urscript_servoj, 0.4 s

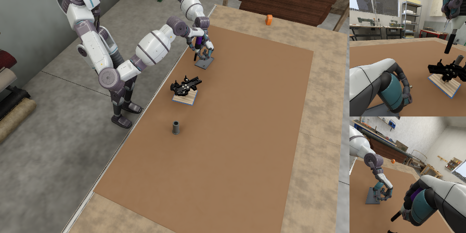R joints 72 34 -47 111 60 -72 8, 702 1 1087, 11 12 -99, 62 77 16, 25, tips 21 37 152, 33 82 154, 9 83 153. L joints 63 54 -63 100 77 -36 33, 693 148 870, -16 -56 -81, -97 24 3, 0, tips 25 -50 132, 28 -67 135, 9 -55 79. Torso joints 510. Base. Camera 1094 -1167 2033, -25 54 -80, 91 42 0
servoj([1.2644, 0.5891, -0.8198, 1.9320, 1.0418, -1.2511, 0.1423]) # right
rq_move(201) # right
set_thumb([0.021, 0.037, 0.152]) # right
set_index([0.033, 0.082, 0.154]) # right
set_middle([0.009, 0.083, 0.153]) # right
servoj([1.1056, 0.9454, -1.1055, 1.7491, 1.3466, -0.6343, 0.5695]) # left
rq_move(255) # left
set_thumb([0.025, -0.050, 0.132]) # left
set_index([0.028, -0.067, 0.135]) # left
set_middle([0.009, -0.055, 0.079]) # left
set_torso([0.510])
set_base([0.000, 0.000, 0.0000])

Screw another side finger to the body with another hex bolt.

servoj([1.3590, 0.4790, -0.8421, 1.8472, 1.0295, -1.3283, 0.2063]) # right
rq_move(234) # right
set_thumb([0.023, 0.060, 0.144]) # right
set_index([0.032, 0.072, 0.151]) # right
set_middle([0.009, 0.071, 0.149]) # right
servoj([1.0165, 0.7874, -0.9194, 1.5381, 1.9885, -0.7719, 0.0735]) # left
set_thumb([0.027, -0.057, 0.129]) # left
set_index([0.030, -0.059, 0.130]) # left
set_base([0.000, 0.000, 0.0001])
